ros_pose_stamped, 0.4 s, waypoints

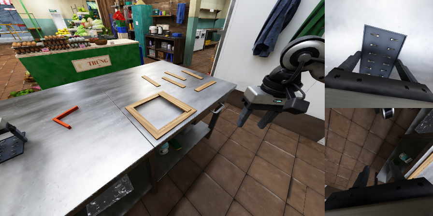R 389 -270 931, 1 0 -100, 7 100 0, 54. L 355 679 774, 0 0 -100, 71 -71 0, 96. Base. Head 3 39. Camera 126 5 1194, 78 4 -62, 5 -100 0
right_pose: {position: {x: 0.3894, y: -0.2701, z: 0.9311}, orientation: {x: 0.035, y: 0.999, z: -0.001, w: 0.003}}
right_gripper: {position: 0.0543}
left_pose: {position: {x: 0.3553, y: 0.6792, z: 0.7738}, orientation: {x: 0.924, y: 0.383, z: -0.001, w: 0.000}}
left_gripper: {position: 0.0959}
base: {forward: 0.0000, left: 0.0000, turn_left: 0.000}
head: {pan: 0.052, tilt: 0.675}

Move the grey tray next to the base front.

right_pose: {position: {x: 0.3892, y: -0.2705, z: 0.9311}, orientation: {x: 0.035, y: 0.999, z: 0.000, w: 0.003}}
left_pose: {position: {x: 0.3564, y: 0.6718, z: 0.8286}, orientation: {x: 0.924, y: 0.382, z: -0.001, w: 0.000}}
left_gripper: {position: 0.0858}
head: {pan: 0.054, tilt: 0.674}
